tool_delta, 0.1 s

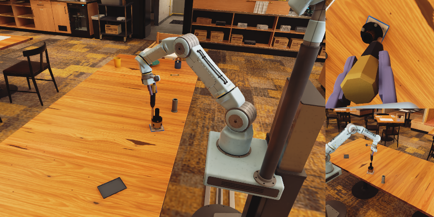R -39 624 1281, 27 93 -23, -66 0 -75, 30. Base. Camera 881, 2 49 87, 100 -4 0

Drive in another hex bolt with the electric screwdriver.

R498500505500500500491 B500500500
